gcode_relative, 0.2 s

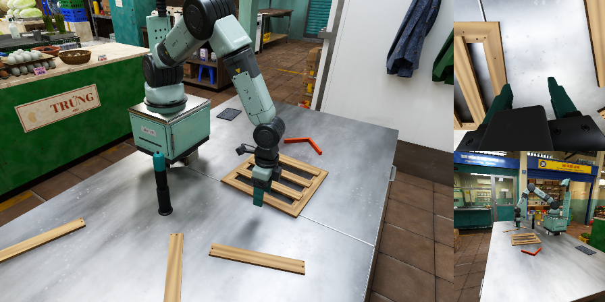R 470 -123 91, 0 1 -100, 10 -99 -1, 62. Camera 711 -725 649, -45 72 -53, 84 54 2

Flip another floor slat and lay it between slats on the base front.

G91 G1 X-12.5 Y-41.5 Z1.0 A0.1 B-0.1 C3.2 S61.7
